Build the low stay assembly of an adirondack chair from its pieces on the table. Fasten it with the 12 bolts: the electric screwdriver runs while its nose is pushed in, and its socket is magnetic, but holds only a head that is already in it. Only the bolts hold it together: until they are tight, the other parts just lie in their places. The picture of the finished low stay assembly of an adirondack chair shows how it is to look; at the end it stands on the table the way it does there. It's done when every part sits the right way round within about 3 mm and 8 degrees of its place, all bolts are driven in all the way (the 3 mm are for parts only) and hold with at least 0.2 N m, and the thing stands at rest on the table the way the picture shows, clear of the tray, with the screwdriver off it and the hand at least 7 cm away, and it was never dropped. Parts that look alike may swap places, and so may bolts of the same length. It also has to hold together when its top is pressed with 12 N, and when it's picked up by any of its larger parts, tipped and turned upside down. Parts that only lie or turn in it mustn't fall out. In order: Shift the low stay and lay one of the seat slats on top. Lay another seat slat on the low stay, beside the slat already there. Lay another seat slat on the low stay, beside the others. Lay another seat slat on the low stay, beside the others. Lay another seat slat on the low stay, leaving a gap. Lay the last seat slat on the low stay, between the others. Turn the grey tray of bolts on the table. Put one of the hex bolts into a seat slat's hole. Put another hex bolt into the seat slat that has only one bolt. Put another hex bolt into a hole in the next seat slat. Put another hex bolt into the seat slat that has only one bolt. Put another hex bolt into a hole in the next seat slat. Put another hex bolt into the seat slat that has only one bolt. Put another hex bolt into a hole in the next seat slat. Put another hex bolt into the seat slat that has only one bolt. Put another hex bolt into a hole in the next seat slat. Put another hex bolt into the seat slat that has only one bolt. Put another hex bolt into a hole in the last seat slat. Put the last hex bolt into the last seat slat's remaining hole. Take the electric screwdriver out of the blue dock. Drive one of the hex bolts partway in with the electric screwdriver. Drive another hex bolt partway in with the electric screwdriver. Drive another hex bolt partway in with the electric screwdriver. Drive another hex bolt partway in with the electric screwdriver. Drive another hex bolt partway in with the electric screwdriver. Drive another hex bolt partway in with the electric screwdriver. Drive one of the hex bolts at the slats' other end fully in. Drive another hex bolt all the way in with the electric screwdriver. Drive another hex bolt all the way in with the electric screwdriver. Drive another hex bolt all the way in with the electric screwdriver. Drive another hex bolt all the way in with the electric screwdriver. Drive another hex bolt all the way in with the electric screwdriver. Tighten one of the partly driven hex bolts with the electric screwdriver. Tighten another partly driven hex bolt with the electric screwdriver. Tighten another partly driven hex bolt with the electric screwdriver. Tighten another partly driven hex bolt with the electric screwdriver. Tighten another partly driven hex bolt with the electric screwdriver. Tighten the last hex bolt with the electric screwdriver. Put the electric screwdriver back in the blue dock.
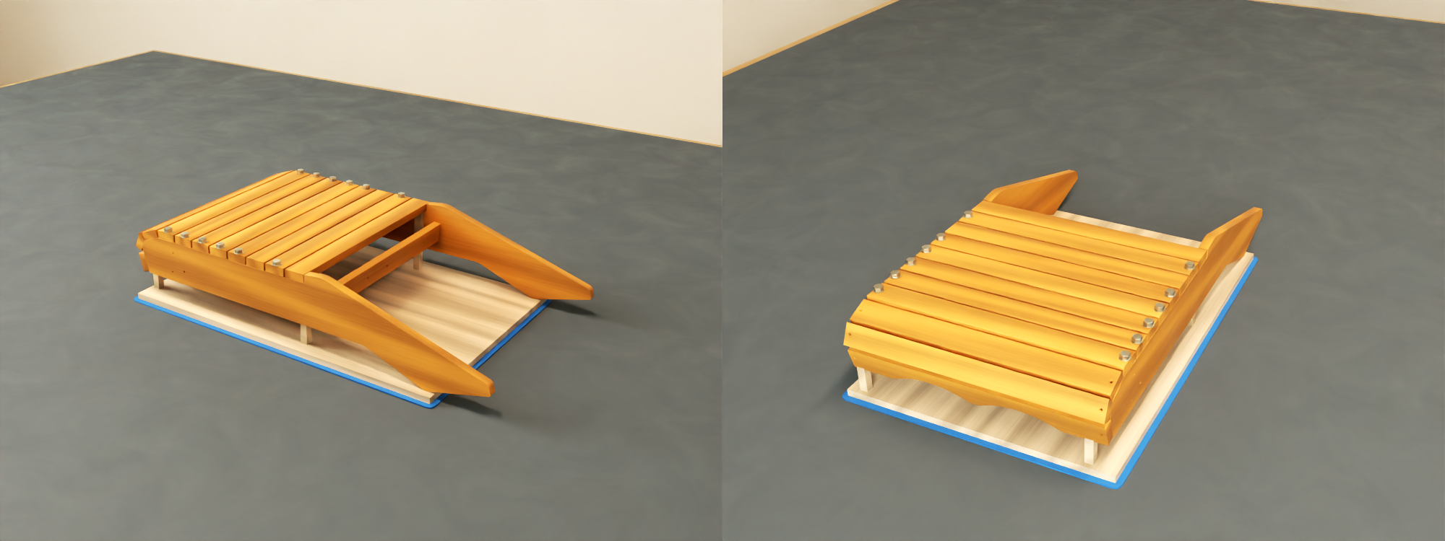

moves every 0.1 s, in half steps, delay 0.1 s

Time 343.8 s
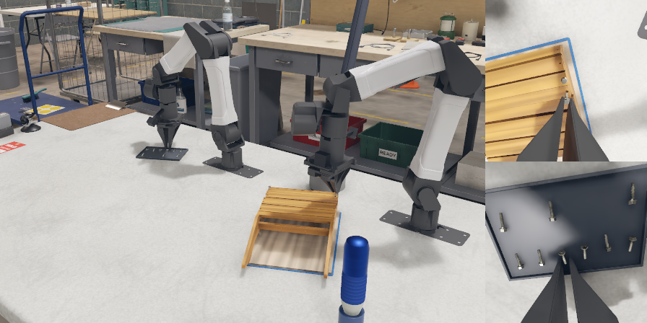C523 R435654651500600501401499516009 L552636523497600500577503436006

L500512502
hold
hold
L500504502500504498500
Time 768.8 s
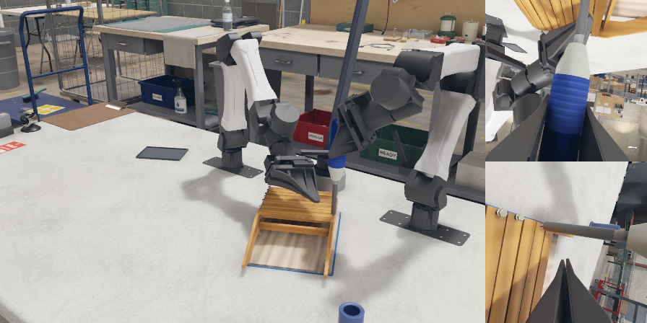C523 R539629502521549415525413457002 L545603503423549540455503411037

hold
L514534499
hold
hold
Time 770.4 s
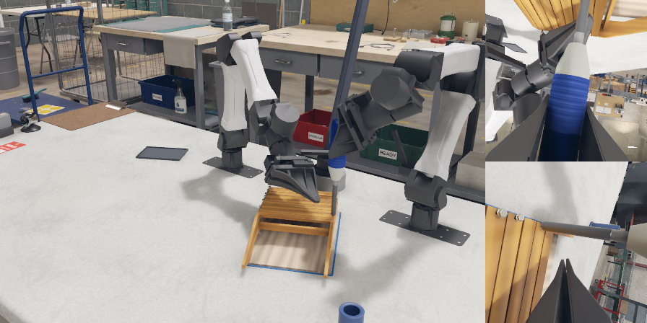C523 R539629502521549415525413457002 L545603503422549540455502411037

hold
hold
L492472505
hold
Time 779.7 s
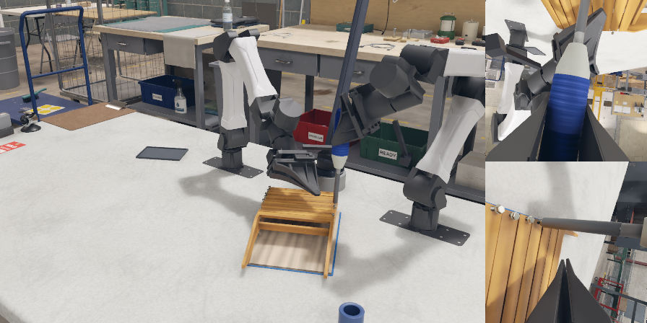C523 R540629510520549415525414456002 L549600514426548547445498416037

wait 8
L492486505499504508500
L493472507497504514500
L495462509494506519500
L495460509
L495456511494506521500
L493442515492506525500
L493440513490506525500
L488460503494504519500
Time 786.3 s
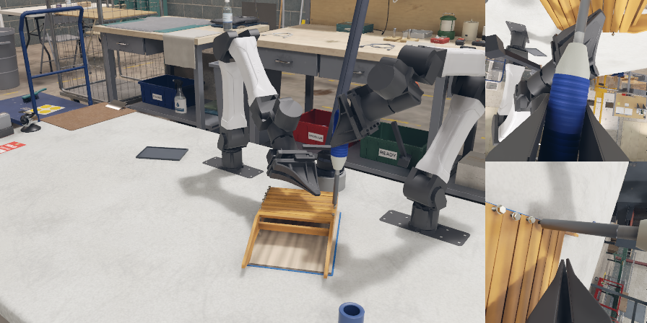C523 R540629510520549415525414456002 L548601514427548548444499417037

hold
hold
hold
hold
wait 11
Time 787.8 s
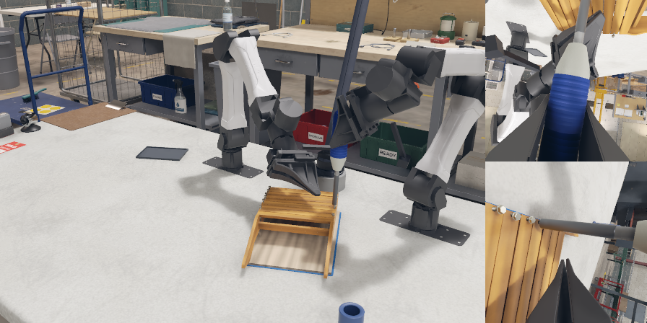C523 R540629510520549415525414456002 L548601514427549549444500417037

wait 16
L488480499
L488482497497502508500
L489486495495502509500
L489486489495500509500
L488486485493500509500
L488486485
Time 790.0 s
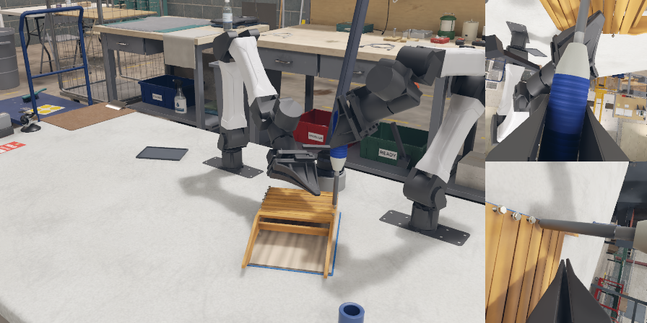C523 R540629510520549415525414456002 L548601514427549549444500417037

L488486485493500509500
hold
L490484485493500509500
hold
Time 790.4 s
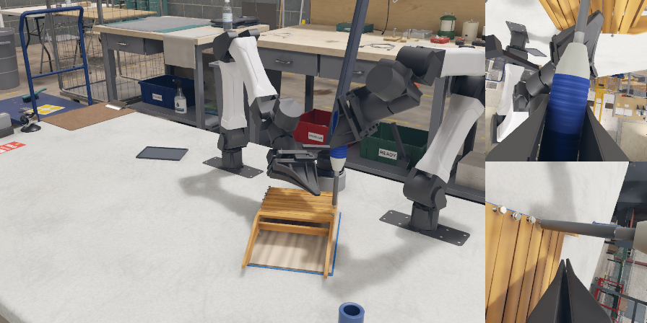C523 R540629510520549415525414456002 L548601513427549548445499417037

L490484485
L491484487493500509500
hold
L491484495
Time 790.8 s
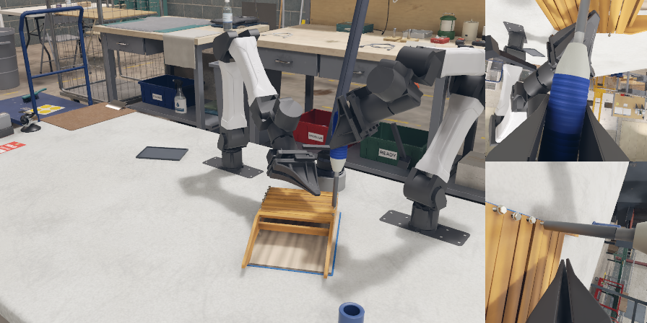C523 R540629510520549415525414456002 L547601512427549547445498416037

L492484499497502506500
hold
hold
hold
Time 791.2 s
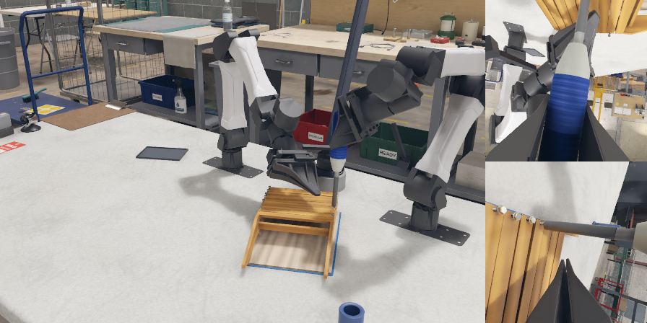C523 R540629510520549415525414456002 L547601513427549548445498417037

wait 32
L494474501495502513500
L495460509492504521500
L497454510490506523500
L499452512490506525500
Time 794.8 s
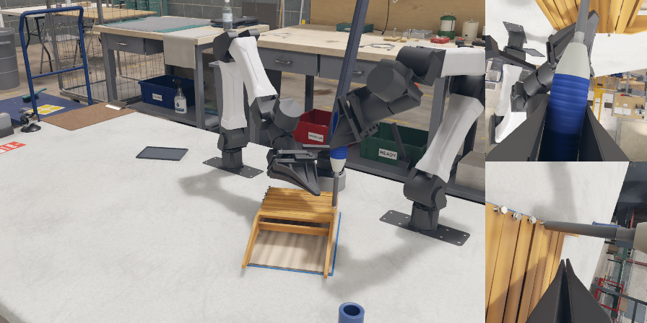C523 R540629510520549415525414456002 L548601513426548547445497417037

L497456510494504521500
L495464509498504516500
L493468509501504514500
hold
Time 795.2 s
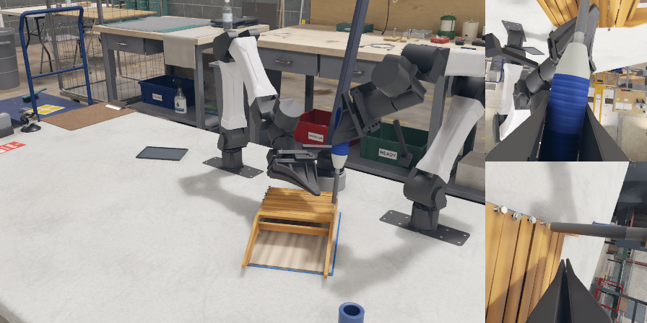C523 R540629510520549415525414456002 L548600513425547546445494417037

L491468507499504514500
L488468505494508517500
L488466505494508519500
hold
hold
hold
hold
hold
hold
hold
hold
hold
hold
hold
hold
hold
hold
hold
hold
hold
hold
hold
hold
hold
hold
hold
hold
hold
hold
hold
hold
hold
L489468507
L489468507496508517500
L489468509
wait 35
L486472503497506514500
L484474502499506512500
L484480500501504508500
L482484498503504506500
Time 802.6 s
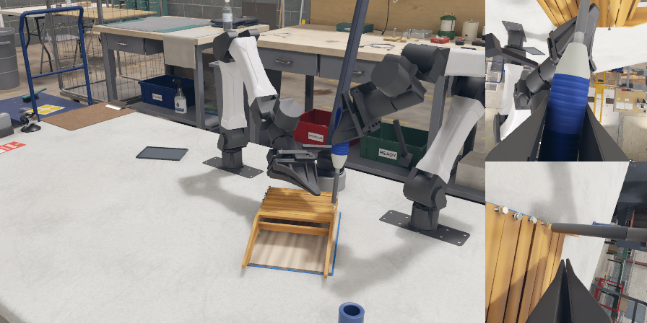C523 R540629510520549415525414456002 L548599514425547547444494417037

L484486498503504506500
L484486498503504506500
hold
hold
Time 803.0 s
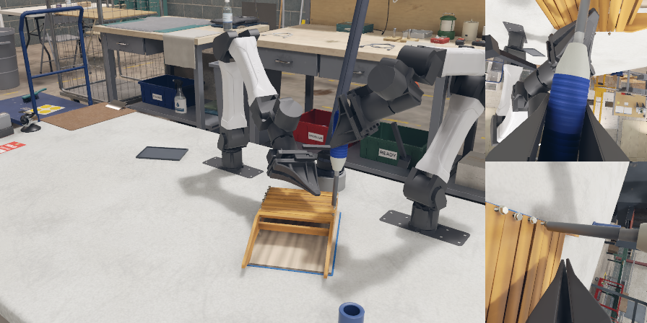C523 R540629510520549415525414456002 L548601513427548548444497417037

L490478501499504510500
hold
hold
L490476503
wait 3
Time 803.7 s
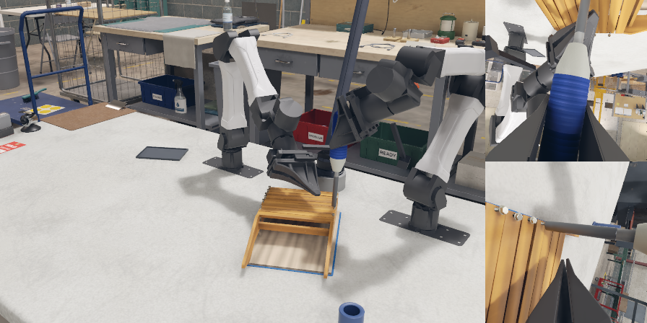C523 R540629510520549415525414456002 L547601513427549548444498417037

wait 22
L490478503499504510500
L494482505503504506500
L496486504504502504500
L496488504506500501500
L498488504506498501500
L498488504508498501500
hold
L498488504508498501500
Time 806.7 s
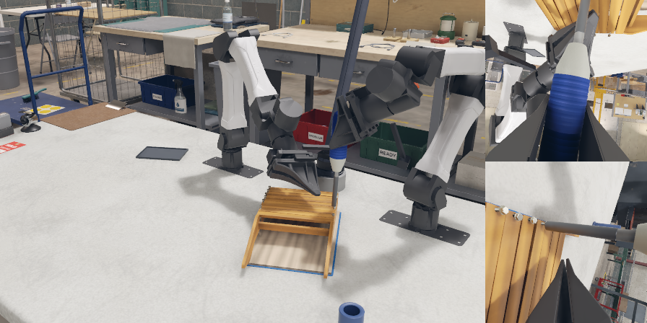C523 R540629510520549415525414456002 L547601512427549548445499417037

L498488504508498501500
L498488504508498501500
hold
L498488504508498501500
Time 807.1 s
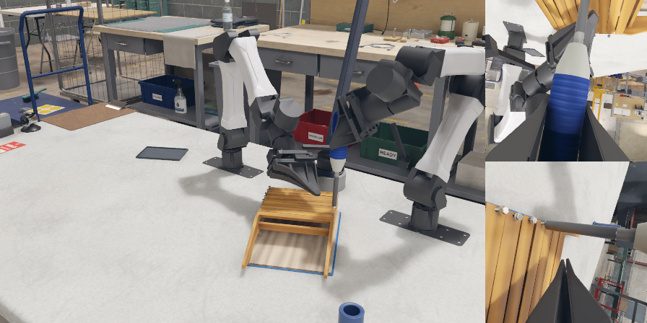C523 R540629510520549415525414456002 L547602512427549547446499416037

L499488506
L497488508506502503500
L497488508504504504500
hold
hold
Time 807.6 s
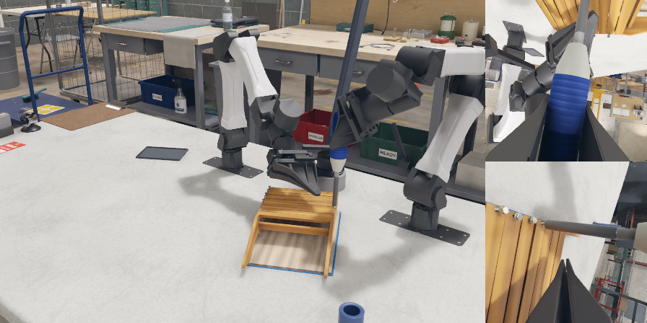C523 R540629510520549415525414456002 L547602512427549547446500416037

L497488508
hold
hold
hold
hold
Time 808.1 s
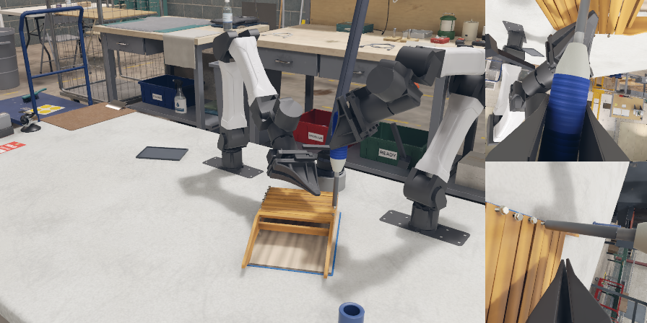C523 R540629510520549415525414456002 L547602512427549548445500416037

hold
hold
hold
hold
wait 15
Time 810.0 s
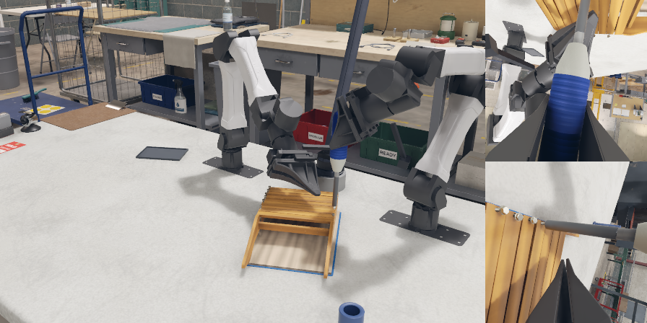C523 R540629510520549415525414456002 L547602512427549548445500416037

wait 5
L497488506
L496486504502502504500
L496486504504502504500
hold
L497488506506500503500
hold
hold
L497486508506500501500
hold
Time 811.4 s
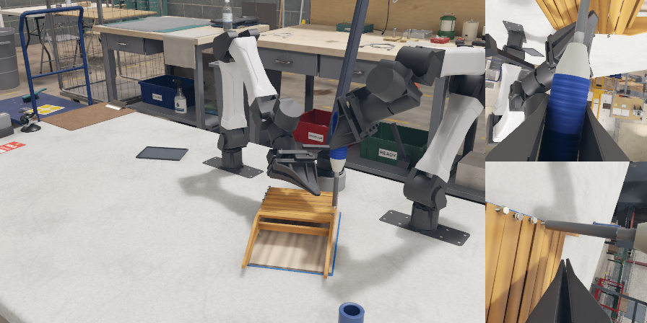C523 R540629510520549415525414456002 L547601512427549547446500416037

L499488508508500501500
hold
hold
L497486506504502504500
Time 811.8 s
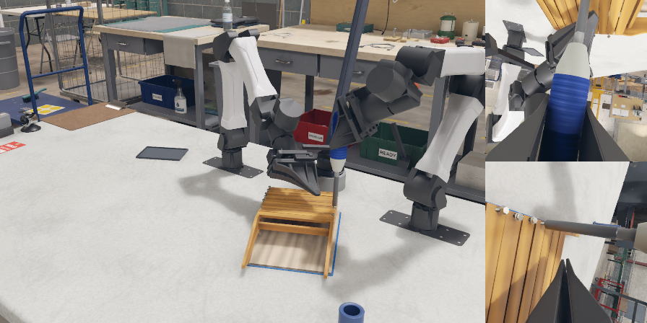C523 R540629510520549415525414456002 L547601512427549547446501416037

L497486506502504504500
hold
L496486504
hold
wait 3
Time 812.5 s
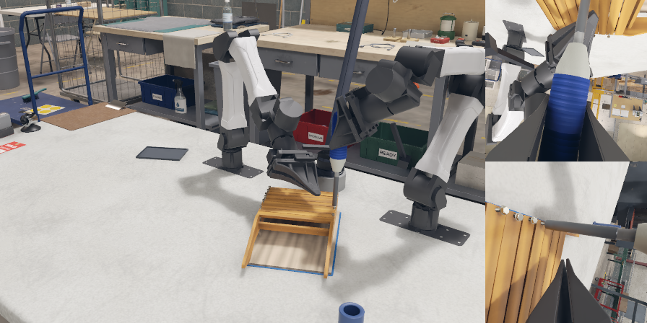C523 R540629510520549415525414456002 L547601512427549547446501416037

hold
L497486506
hold
hold
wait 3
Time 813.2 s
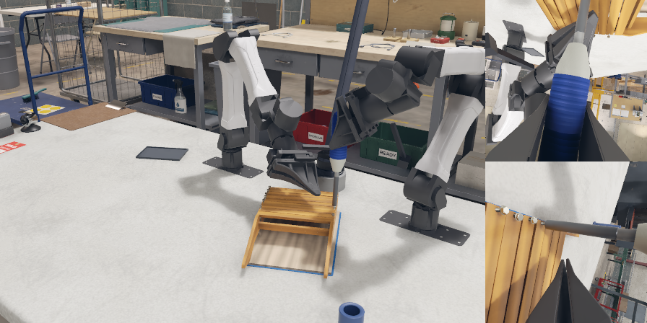C523 R540629510520549415525414456002 L547601512427549548446501416037

hold
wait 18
L496486504
L496486502
L494486505502502504500
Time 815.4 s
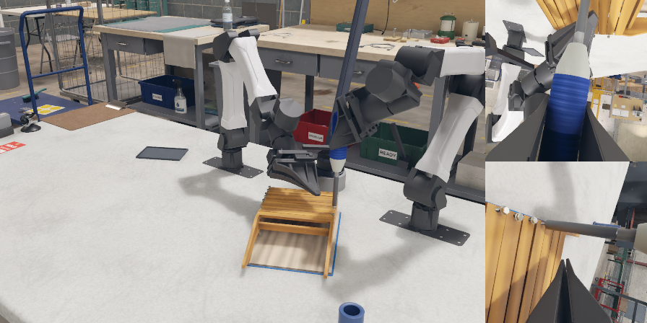C523 R540629510520549415525414456002 L547601512427549548446501416037

L494486505504500504500
hold
hold
L494486505506500503500
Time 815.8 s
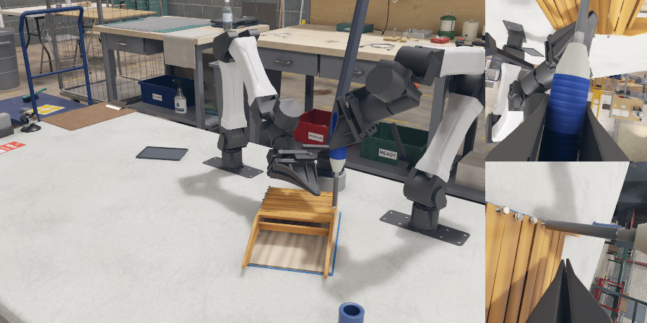C523 R540629510520549415525414456002 L547601512427549548446501416037

hold
L497488506
L497488508506500501500
hold
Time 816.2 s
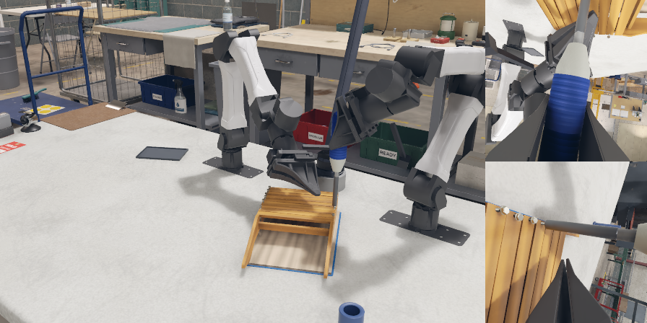C523 R540629510520549415525414456002 L547601512427549548446501416037

L497488506
L496488504502502504500
L494486503501502506500
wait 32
L494488503
L494488501
L494490501500502504500
L496496500500502500500
L500502500502500498500
L502508498501498494500
L506512497501498492500
hold
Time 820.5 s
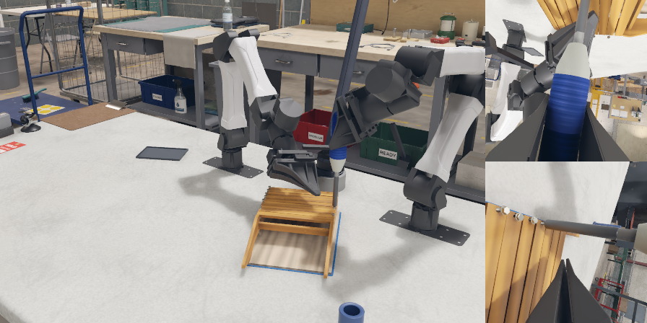C523 R540629510520549415525414456002 L547602512427549548446502416037

hold
hold
hold
hold
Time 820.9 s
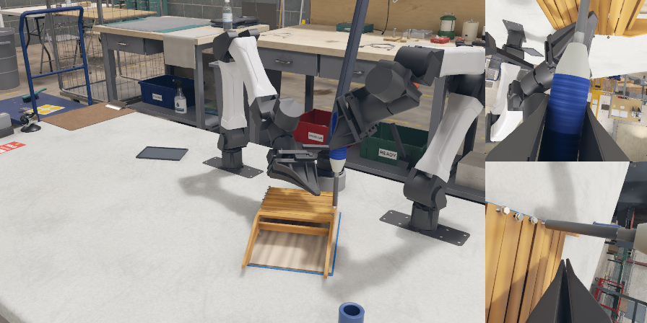C523 R540629510520549415525414456002 L547602512427549547446502416037

L506512499503498492500
hold
hold
hold
L506510499
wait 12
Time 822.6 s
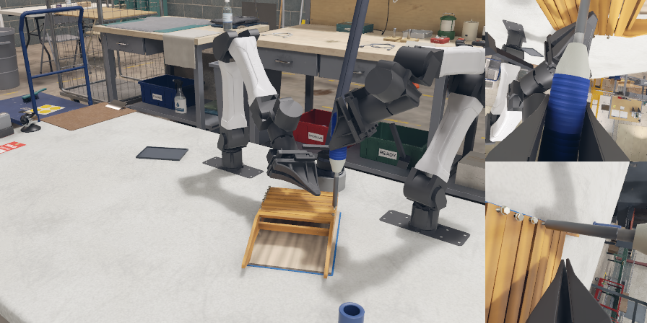C523 R540629510520549415525414456002 L547602512427549547446502416037

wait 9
L504500504500500498500
L503486506497502506500
L501472508495502513500
L499458508492504521500
L497454508490504523500
L495452509490504525500
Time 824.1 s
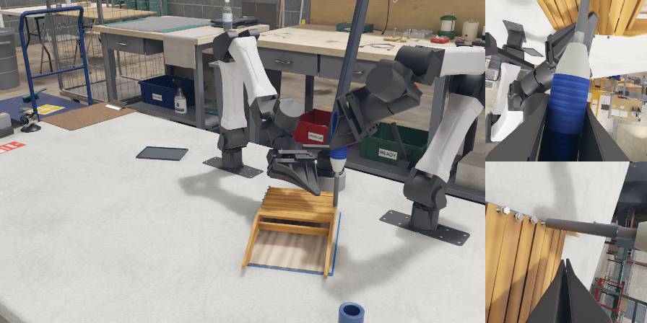C523 R540629510520549415525414456002 L547601512427549547446501416037

L495456511494506521500
L493462511498506518500
L491466511
L489466511
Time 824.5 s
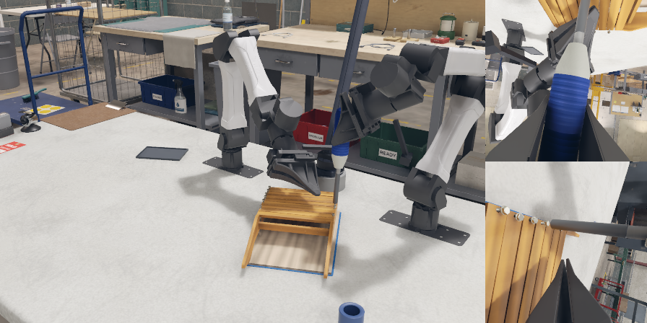C523 R540629510520549415525414456002 L548600513425548546446498416037

R496496504 L489466509498508516500
L489466507494510519500
L486466505492510519500
hold
L489466507
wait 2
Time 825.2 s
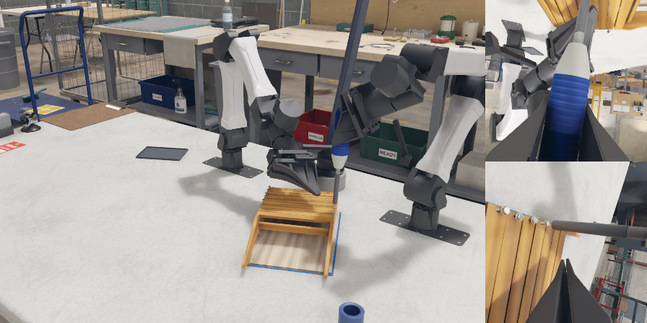C523 R540629511520549415525414456002 L548600513425548546445496416037

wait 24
L489466507498506516500
L489466507499504514500
hold
hold
L487466507496508517500
L487466507492510519500
hold
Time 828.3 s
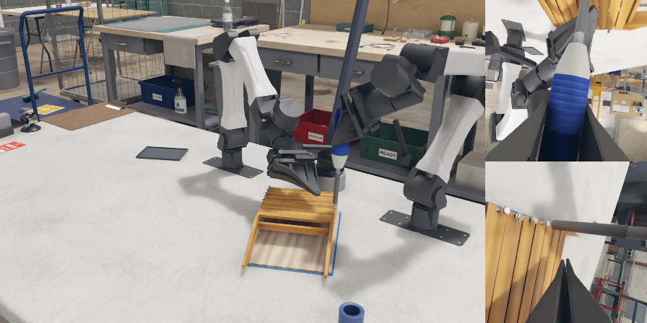C523 R540629511520549415525414456002 L548600513425548546446497416037

L487466507492510521500
L486466505
hold
hold
hold
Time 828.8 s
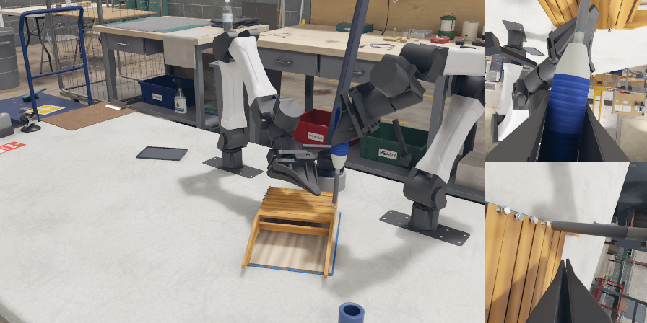C523 R540629511520549415525414456002 L548600513426548547445496417037

hold
L486466505494508519500
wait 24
L484470504496506517500
L482474500497506514500
L482478498499504512500
L479482496501504508500
L479486494503504508500
L479486494503504506500
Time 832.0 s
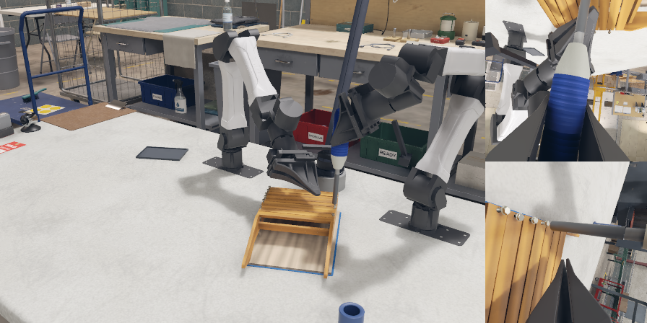C523 R540629511520549415525414456002 L548600513426548547445497417037

L481484496
hold
hold
hold
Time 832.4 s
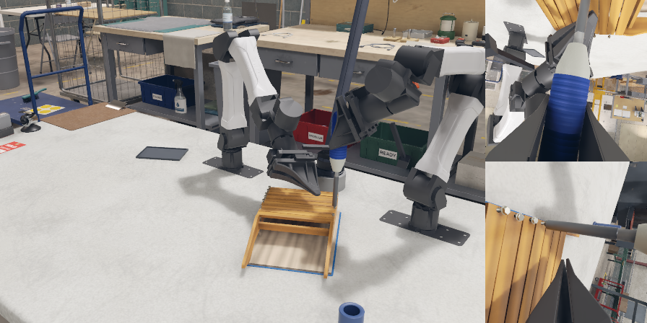C523 R540629511520549415525414456002 L547601512427549548445500417037

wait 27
L488476501
L488472505499506514500
L489470509499508514500
L489470511
hold
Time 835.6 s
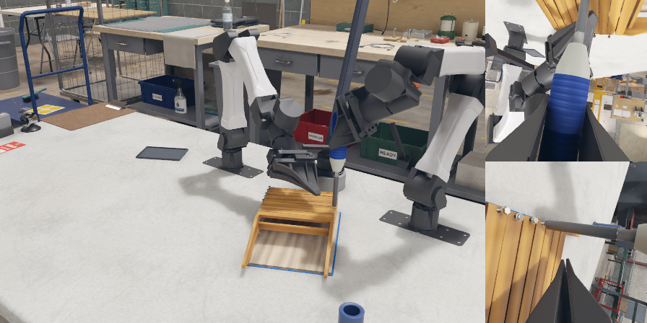C523 R540629511520549415525414456002 L547601513428549548444500417037

L489470509497508514500
hold
hold
hold
hold
L489470507496508517500
hold
L488474505497506514500
L488480501499504510500
L490486501501502506500
L492490499500502504500
L494492499
hold
L494492501500502504500
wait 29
L494490501
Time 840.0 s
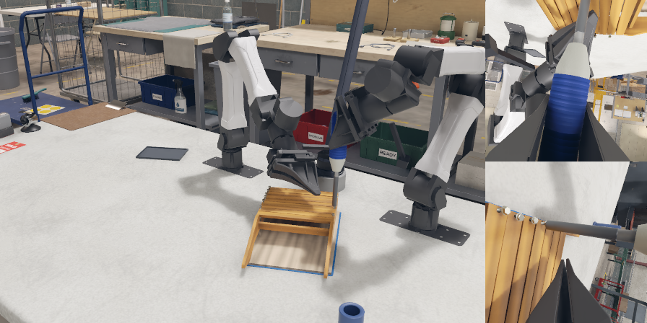C523 R540629511520549415525414456002 L547601513428549548444500417037

L494476505497502512500
L497460508492504521500
L497454508490504525500
L497452510
L494456505490506525500
L490464499490506521500
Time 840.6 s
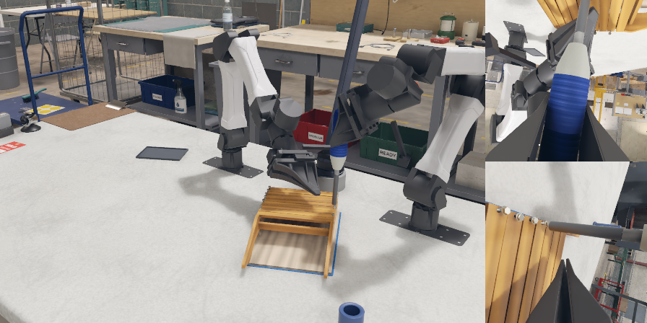C523 R540629511520549415525414456002 L548600513426548547445497417037

L487468495
hold
L488468497498502516500
L488468501501500514500
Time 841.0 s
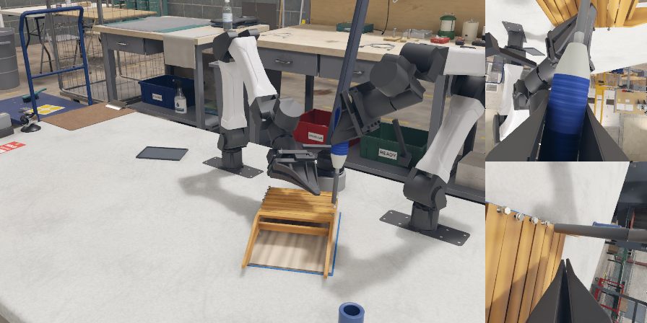C523 R540629511520549415525414456002 L548599513425548546445494417037

L490468503503500512500
hold
hold
hold
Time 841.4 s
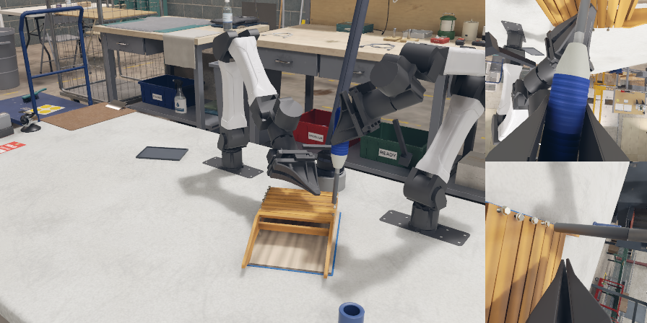C523 R540629511520549415525414456002 L548599513425548546445495416037

hold
L488468501
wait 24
L488466503
hold
hold
hold
L488466503
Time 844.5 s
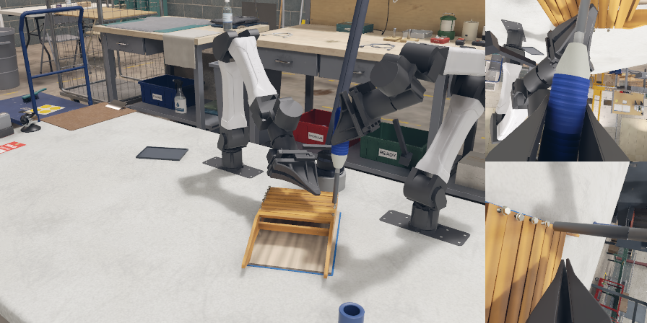C523 R540629511520549415525414456002 L548599513425548546446496416037

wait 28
L486470501499504514500
L484474500
L482478500501504510500
L480484498503504508500
L479488496503504506500
L479488496503504506500
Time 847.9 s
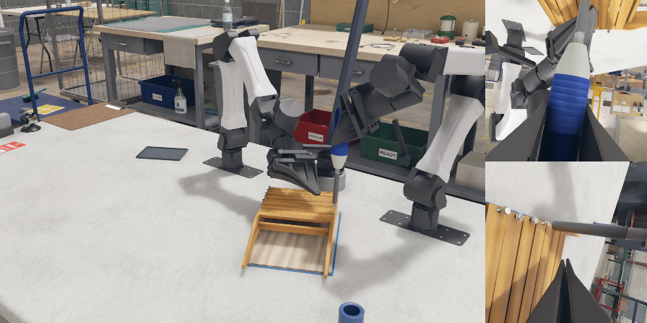C523 R540629511520549415525414456002 L548600513426548547446498416037

L481486496
L484482498501502508500
hold
hold
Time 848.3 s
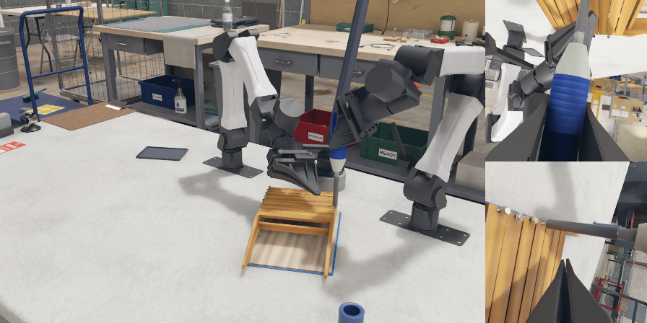C523 R540629511520549415525414456002 L547601512427549548446501416037

hold
hold
L486478499497504512500
hold
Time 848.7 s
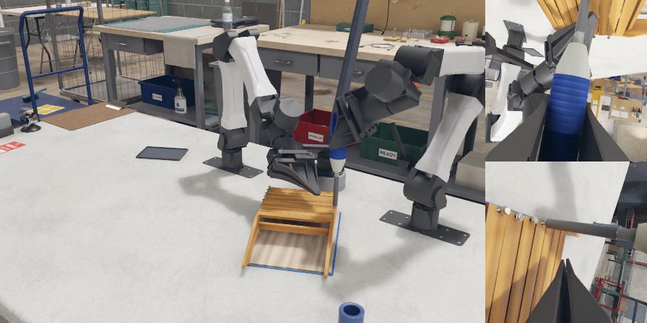C523 R540629511520549415525414456002 L547601512427549548446502416037

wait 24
L488474501495504515500
L493462507494504521500
L495454511490504525500
L497452510
L495454511
